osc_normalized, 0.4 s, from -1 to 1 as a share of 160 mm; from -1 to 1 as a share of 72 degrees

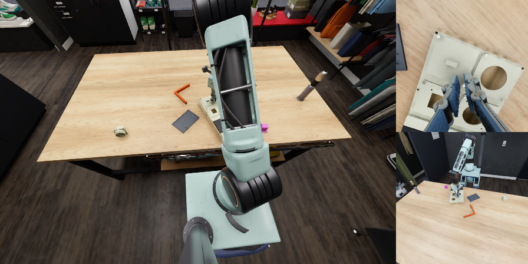R 548 -19 829, 0 0 -100, 84 -54 0, 11. Base. Camera -14 129 1427, 50 -5 -87, -9 -100 0

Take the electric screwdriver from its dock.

[-0.003, 0.000, 0.063, 0.000, 0.000, 0.000, 0.73, 0.000, 0.000, 0.000]
